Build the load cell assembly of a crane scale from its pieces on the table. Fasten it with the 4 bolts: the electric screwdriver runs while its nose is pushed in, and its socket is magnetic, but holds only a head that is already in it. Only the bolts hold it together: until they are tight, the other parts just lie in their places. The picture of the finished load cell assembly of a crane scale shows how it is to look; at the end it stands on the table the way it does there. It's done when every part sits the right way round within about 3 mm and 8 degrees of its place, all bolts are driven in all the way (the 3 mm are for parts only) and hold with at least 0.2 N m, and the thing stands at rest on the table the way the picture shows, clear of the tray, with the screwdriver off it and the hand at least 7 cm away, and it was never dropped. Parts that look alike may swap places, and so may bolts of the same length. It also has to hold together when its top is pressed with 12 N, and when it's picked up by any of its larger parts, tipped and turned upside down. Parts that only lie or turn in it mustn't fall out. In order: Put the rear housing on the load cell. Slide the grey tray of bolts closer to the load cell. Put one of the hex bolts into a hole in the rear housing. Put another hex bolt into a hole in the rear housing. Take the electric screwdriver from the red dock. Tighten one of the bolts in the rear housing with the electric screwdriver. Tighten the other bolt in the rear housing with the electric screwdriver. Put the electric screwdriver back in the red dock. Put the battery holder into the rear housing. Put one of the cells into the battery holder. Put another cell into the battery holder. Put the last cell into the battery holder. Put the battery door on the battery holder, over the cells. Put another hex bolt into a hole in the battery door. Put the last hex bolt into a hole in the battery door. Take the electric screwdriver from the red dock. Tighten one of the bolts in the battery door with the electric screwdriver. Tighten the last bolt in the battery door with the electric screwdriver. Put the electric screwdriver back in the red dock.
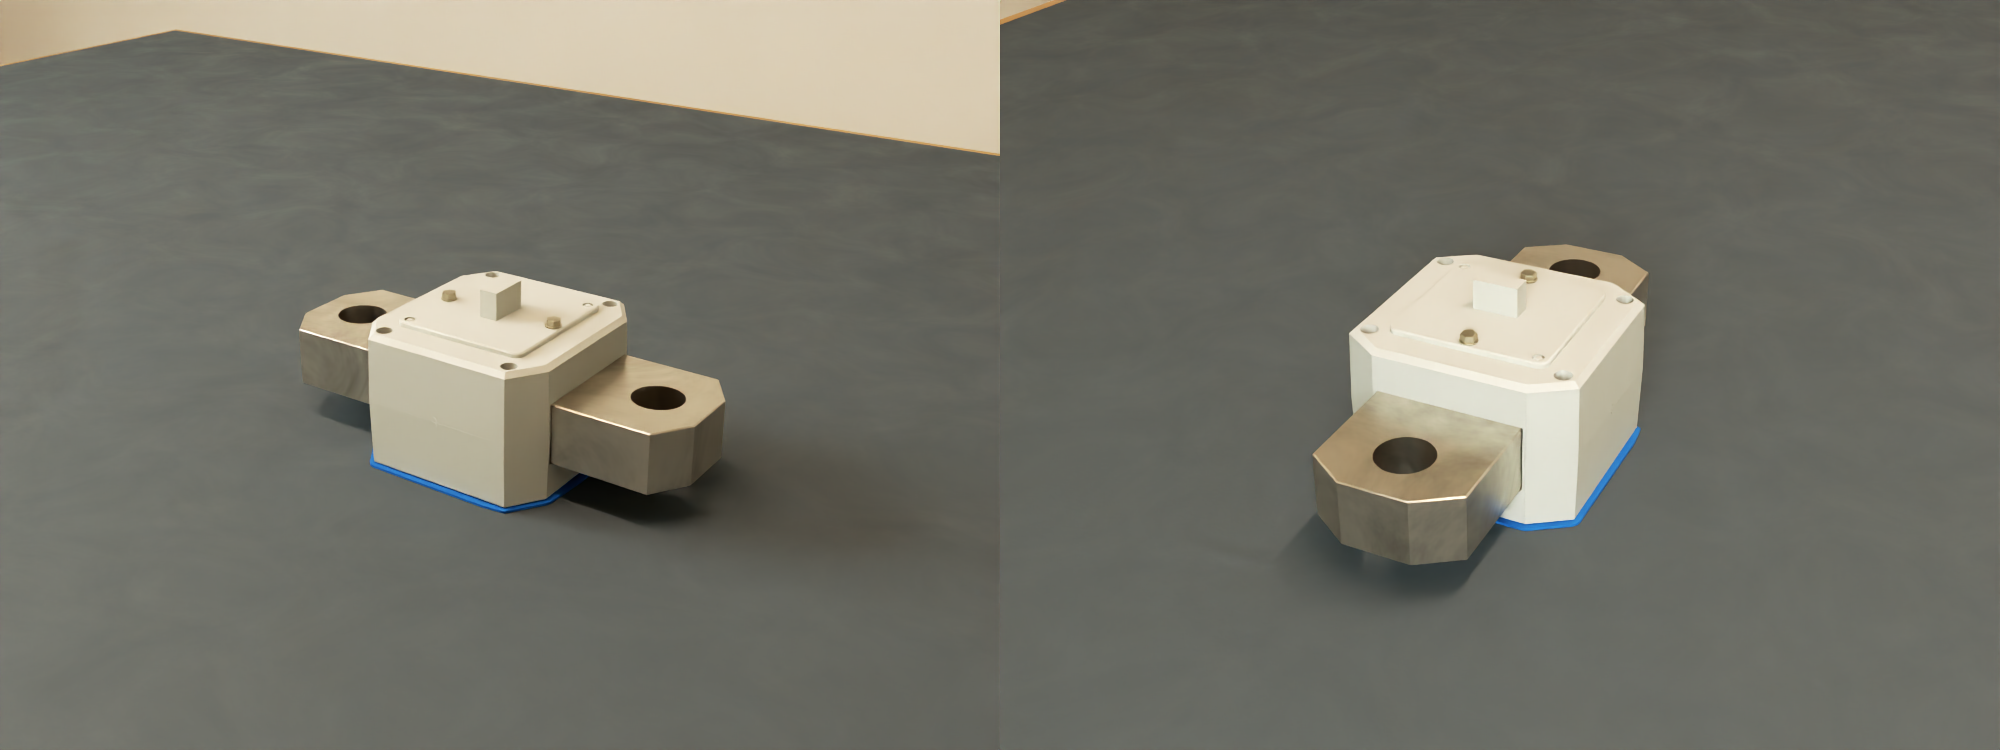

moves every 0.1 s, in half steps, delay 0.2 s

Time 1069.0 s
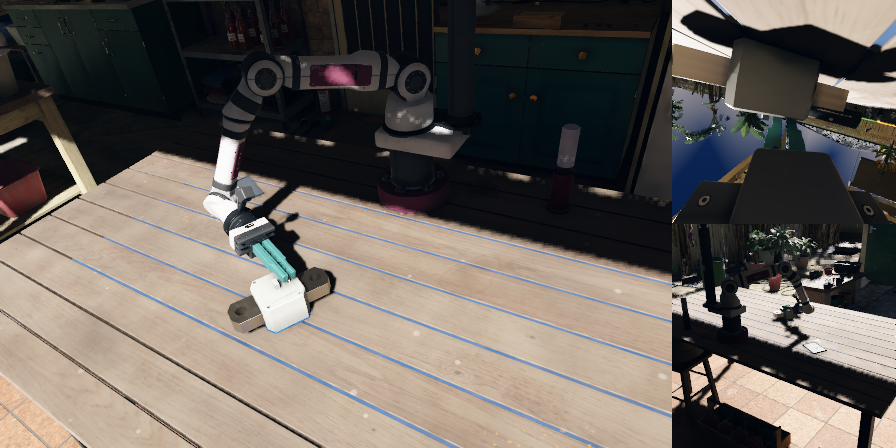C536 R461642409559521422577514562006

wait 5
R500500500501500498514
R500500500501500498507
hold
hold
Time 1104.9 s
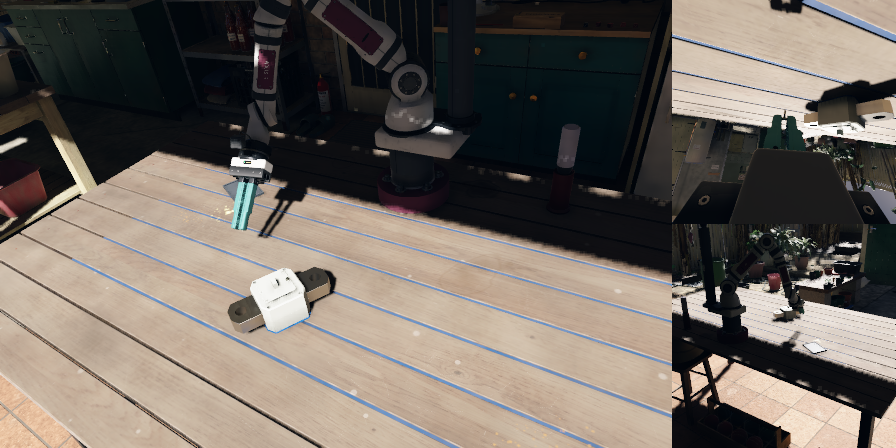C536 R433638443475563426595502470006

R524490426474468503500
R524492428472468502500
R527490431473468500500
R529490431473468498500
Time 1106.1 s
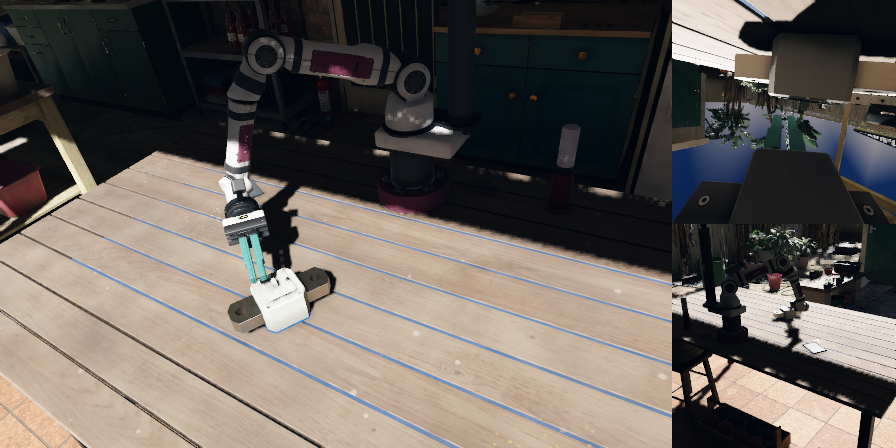C536 R449638403527520406596502528006

hold
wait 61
R500502500502500499500
R498506501
R498506501503500497500
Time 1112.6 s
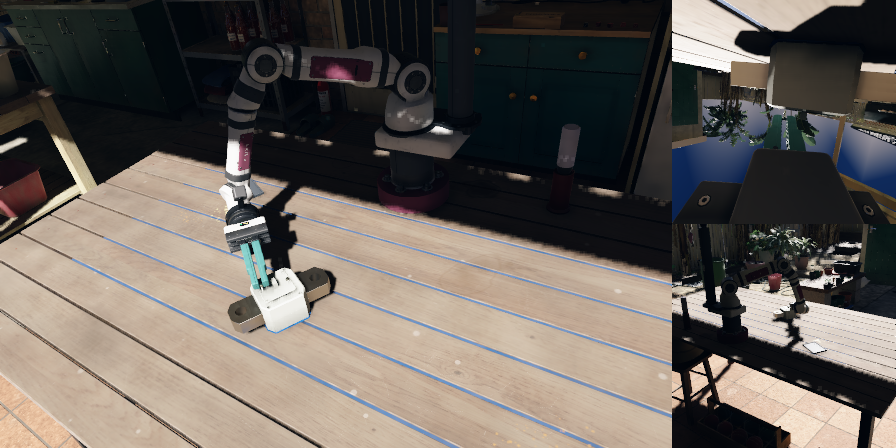C536 R449639403527520406596502528006

R498506501
R500506500
R500504500
R500504500
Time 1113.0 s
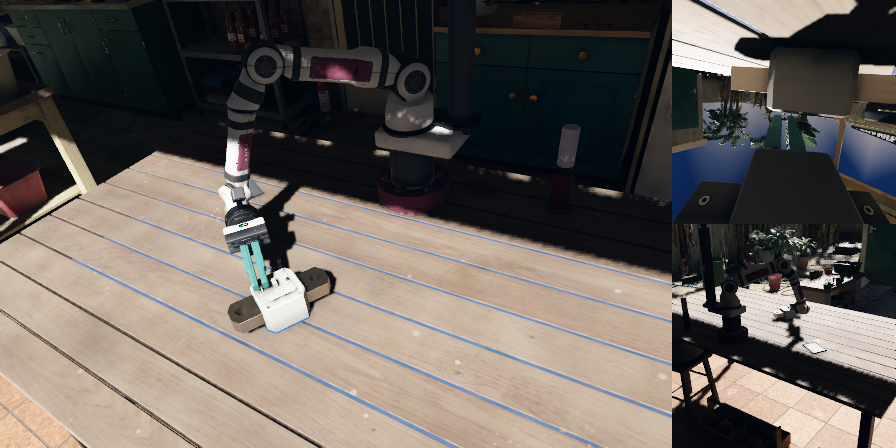C536 R449641403528521406596500528006

hold
R500500500
hold
hold
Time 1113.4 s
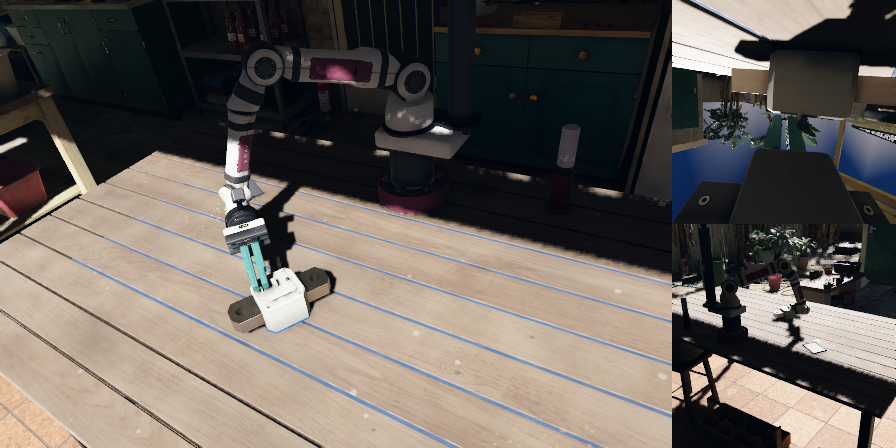C536 R448641403528520406596500528006

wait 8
R501500498
R499502498
hold
R500504500
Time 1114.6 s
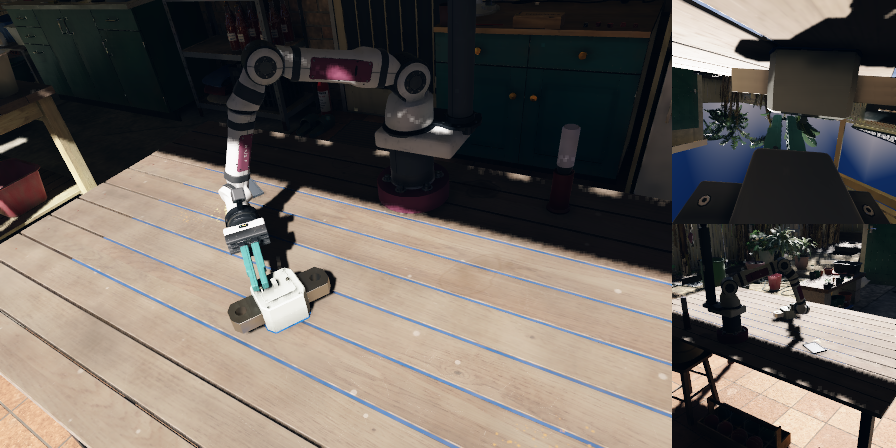C536 R449641403528521406596500528006

hold
hold
R500502500
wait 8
R502502501
R502502499
hold
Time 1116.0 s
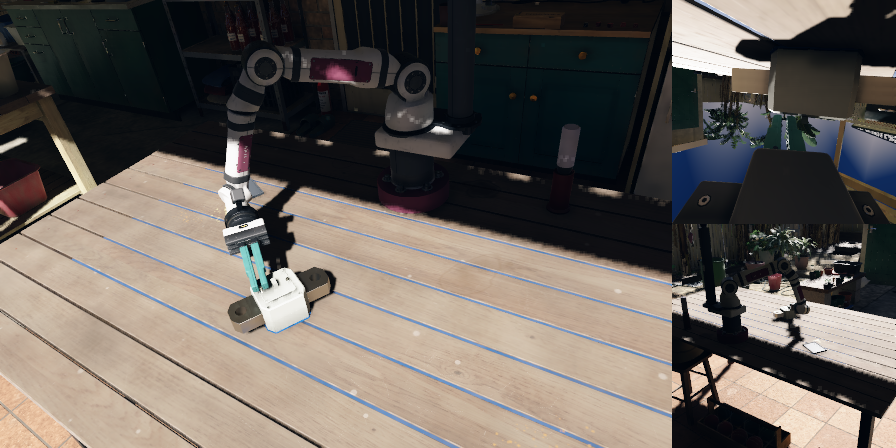C536 R448641403528521406596500528006

hold
R500504500
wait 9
R501502502
R501502504
R499502504
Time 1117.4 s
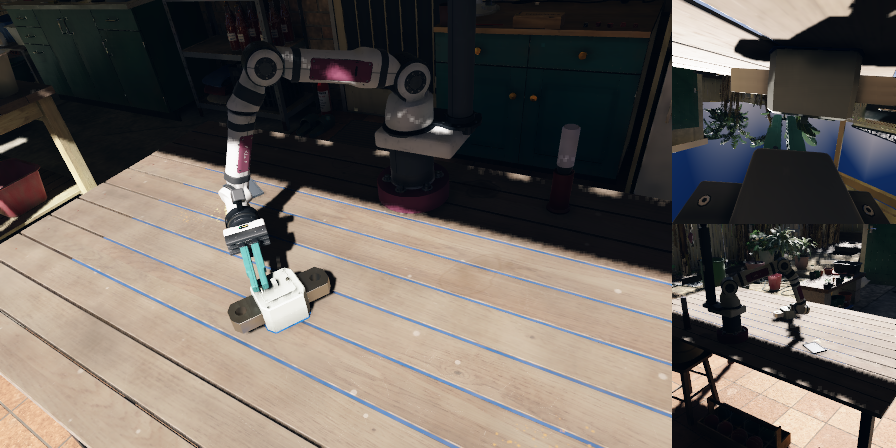C536 R449641403528520406596500528006

hold
R499504502
hold
hold
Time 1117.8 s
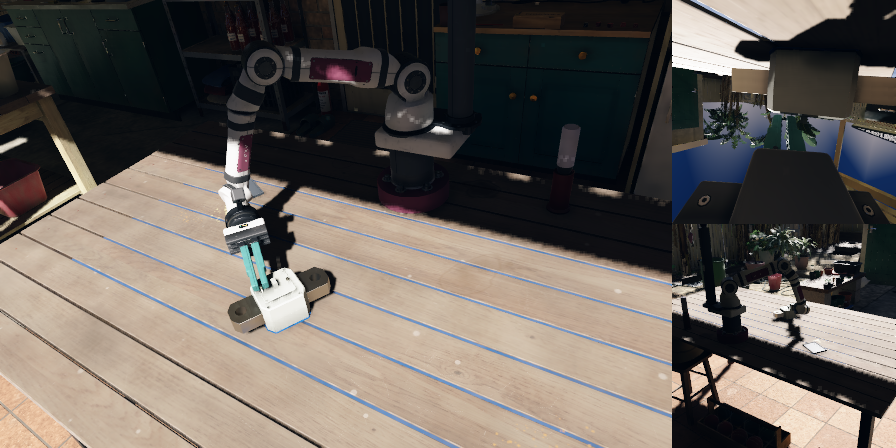C536 R448641403528520406596500528006

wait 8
R502502501
R502502499
hold
hold
R502504501
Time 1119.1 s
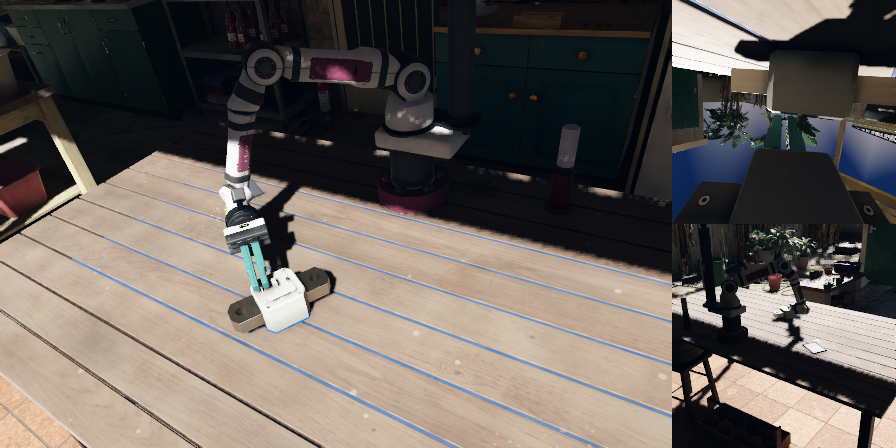C536 R449641403527520406596500528006

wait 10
R502504499
hold
R503502497
hold
R501504498
R500504500
